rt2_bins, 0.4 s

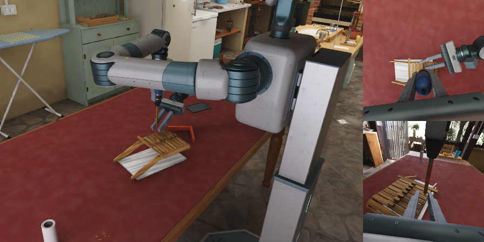R 531 26 874, -8 90 -43, 100 9 0, 27. L 533 25 1031, 1 0 -100, -14 -99 0, 36. Camera -262 1065 1594, 48 -75 -46, -82 -56 6

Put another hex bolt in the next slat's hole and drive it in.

0 127 129 123 128 128 128 202 128 128 110 128 129 107 255
